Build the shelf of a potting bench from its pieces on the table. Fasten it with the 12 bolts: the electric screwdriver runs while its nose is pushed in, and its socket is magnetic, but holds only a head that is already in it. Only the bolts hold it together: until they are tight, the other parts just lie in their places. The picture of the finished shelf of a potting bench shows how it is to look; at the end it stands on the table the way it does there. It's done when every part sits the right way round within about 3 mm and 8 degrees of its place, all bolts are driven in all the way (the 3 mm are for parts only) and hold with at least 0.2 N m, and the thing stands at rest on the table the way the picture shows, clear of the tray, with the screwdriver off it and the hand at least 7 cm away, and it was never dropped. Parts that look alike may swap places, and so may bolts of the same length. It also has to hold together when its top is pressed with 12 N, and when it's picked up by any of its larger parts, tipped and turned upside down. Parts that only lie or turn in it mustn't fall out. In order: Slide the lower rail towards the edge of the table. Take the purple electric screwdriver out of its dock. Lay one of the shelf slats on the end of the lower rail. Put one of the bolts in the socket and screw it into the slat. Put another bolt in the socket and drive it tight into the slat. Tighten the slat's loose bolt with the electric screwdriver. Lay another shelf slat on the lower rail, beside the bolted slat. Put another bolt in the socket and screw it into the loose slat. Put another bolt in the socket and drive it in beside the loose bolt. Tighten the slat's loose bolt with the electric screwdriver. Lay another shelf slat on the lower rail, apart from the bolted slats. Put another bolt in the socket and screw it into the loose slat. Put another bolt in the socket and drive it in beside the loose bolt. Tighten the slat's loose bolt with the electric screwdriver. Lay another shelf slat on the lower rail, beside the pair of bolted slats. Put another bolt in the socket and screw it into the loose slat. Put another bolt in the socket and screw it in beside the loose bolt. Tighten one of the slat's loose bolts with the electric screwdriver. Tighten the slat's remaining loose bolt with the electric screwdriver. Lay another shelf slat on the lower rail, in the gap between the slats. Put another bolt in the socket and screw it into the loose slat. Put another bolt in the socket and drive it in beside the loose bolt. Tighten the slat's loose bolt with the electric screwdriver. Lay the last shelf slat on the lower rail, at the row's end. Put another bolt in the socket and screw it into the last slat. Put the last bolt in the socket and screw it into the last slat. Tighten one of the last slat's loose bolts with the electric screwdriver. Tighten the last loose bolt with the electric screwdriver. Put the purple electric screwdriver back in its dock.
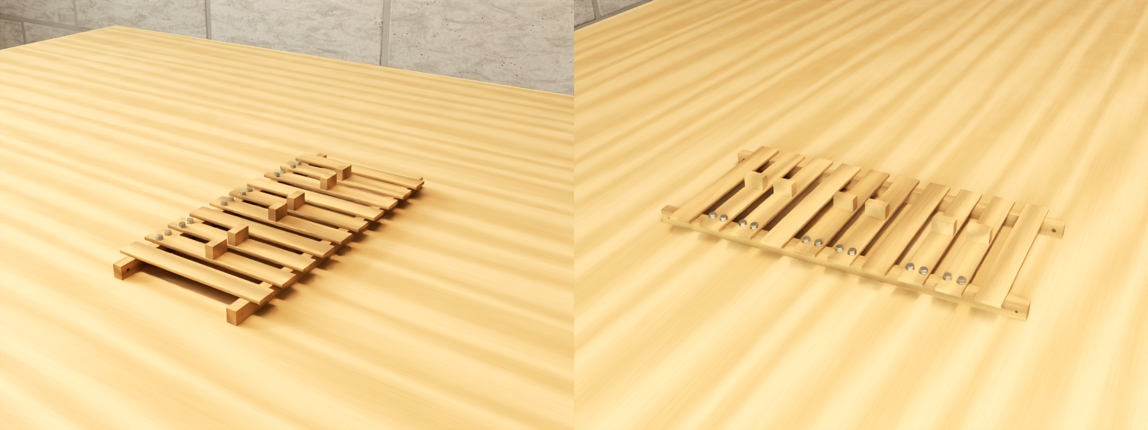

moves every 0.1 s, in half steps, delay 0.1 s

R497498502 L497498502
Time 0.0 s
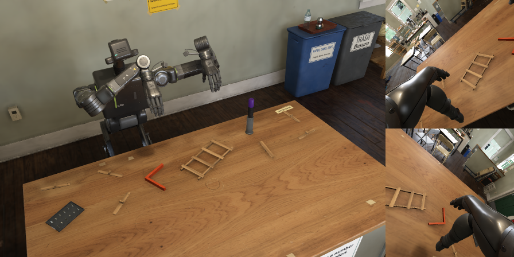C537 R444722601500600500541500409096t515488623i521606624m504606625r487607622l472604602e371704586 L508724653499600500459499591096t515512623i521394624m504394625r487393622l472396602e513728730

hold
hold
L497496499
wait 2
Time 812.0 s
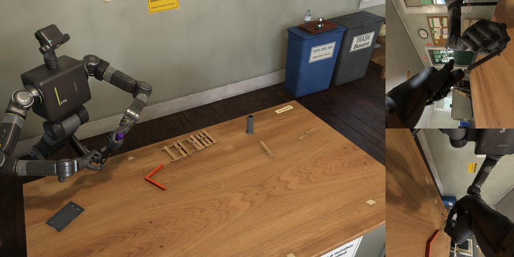C537 R376777559573564524481484597000t518540607i519552608m506545563r490543556l478542551e272743531 L399748545521552417581539544000t564404579i521470574m505473563r489475560l471455574e414741672

R501496502515474498500 L490494499484524500500
R501496502512480500500 L491494501487520501500
R502496503507488500500 L494496501491512501500
hold
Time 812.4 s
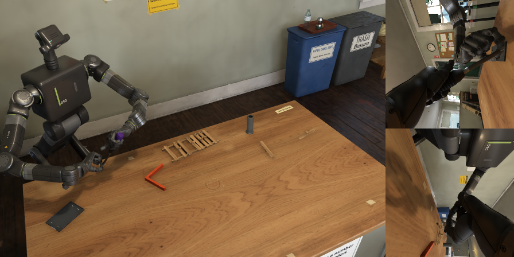C537 R376777560568559543465475590000t518540607i519552608m506545563r490543556l478542551e280746532 L397747544506542410586544526000t565404579i521470574m505473563r489475560l471455574e408749668

R499496503
hold
R499496503
Ri504482483
R499498503502498499500 L499498503498502501500
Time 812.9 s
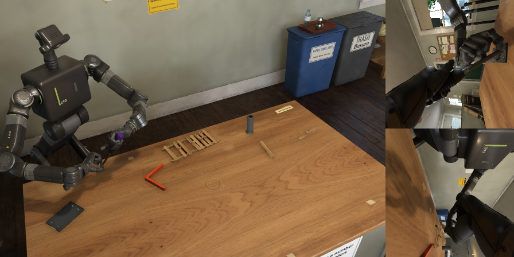C537 R376776560567559545463474589000t518540607i519552608m506545563r490543556l478542551e281746533 L397747544503541409587544523000t565404579i521470574m505473563r489475560l471455574e407750667

R501498502504492500500 L497496502496508500500
R501498502509484499500 L494494501491514501500
R501498502512478497500 L493492500487520501500
R500500500515476498500t500514493 L491492501483524503500
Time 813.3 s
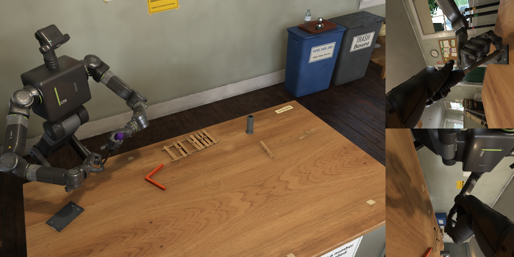C537 R376776560564556552457470585000t518540607i519552608m506545563r490543556l478542551e284747533 L396746544497538407588545516000t565404579i521470574m505473563r489475560l471455574e406751665

R500498500515474498500 L491492501483526503500
R500498500516474500500 L491490501483526503500
R501498502515474498500 L489490502485524502500
R499498503512480500500 L492492502487518501500
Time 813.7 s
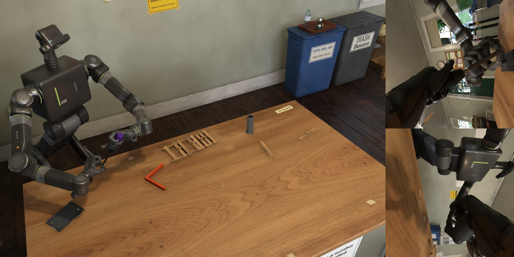C537 R376776560555549568443462573000t518540607i519552608m506545563r490543556l478542551e294749536 L393745544480527406588547494000t565404579i521470574m505473563r489475560l471455574e402751659

R500498504 L495494503
R499498505500496500500
R499498505
L499496503
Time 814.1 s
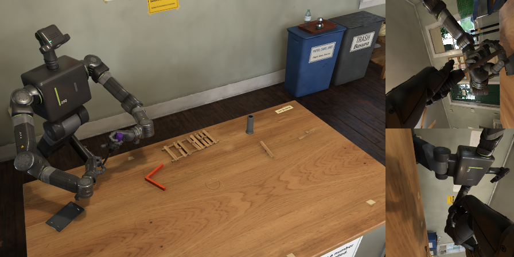C537 R376776560550546573438460567000t518540606i519552608m506545563r490543556l478542551e300749537 L392744544474523406587547487000t565404579i521470574m505473563r489475560l471455574e401750655

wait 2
L499498503
L498500504
hold
Rt501513494i504483486
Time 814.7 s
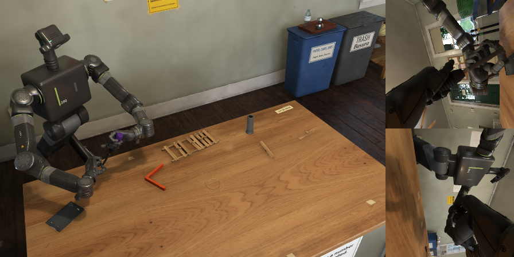C537 R376776560550546573438460567000t518540607i519552608m506545563r490543556l478542551e300749537 L392744544474523406587547487000t565404579i521470574m505473563r489475560l471455574e401750655

Rt500506497i502491493
Rt500499500i501500500 L498498501
Ri500501500
Rt500498500i500502500
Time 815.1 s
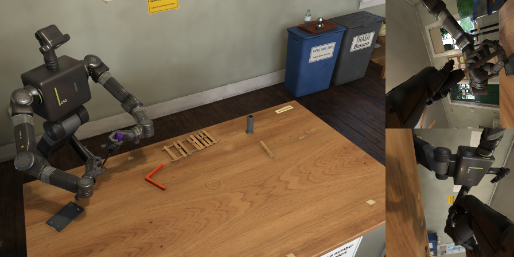C537 R376776560550546573438460567000t518539607i520552608m506545563r490543556l478542551e300749537 L392745544474523406587547487000t565404579i521470574m505473563r489475560l471455574e401750655

Rt499497500i499503500
Rt499496500i499504500
Rt499493500i499507500m500499504r500500503l500499501
Rt499493500m500498505r500498506l501498505
